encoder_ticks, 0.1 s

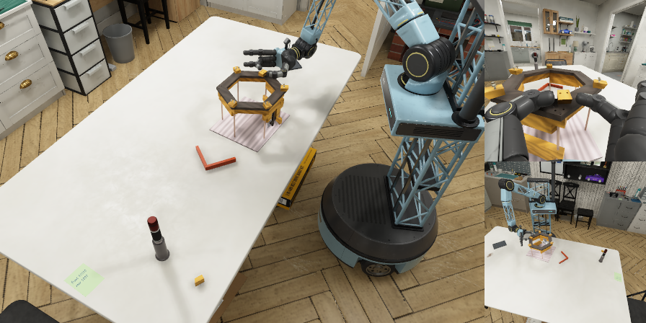R joints 48 53 13 118 88 79 -80, 673 -111 205, 64 77 -2, 77 -64 -1, 35, tips 0 -30 158, 30 125 156, 0 28 160, -30 125 157. Torso joints 504. Base. Camera 581 1306 1154, 9 -67 -73, -99 -13 0
2592,2651,2196,3391,3048,2944,1140,35,0,-30,158,30,125,156,0,28,160,-30,125,157,504,0,0,2048

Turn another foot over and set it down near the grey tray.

2587,2593,2199,3404,3023,2858,1180,36,0,-31,159,30,125,156,0,28,160,-30,125,156,506,0,0,2048
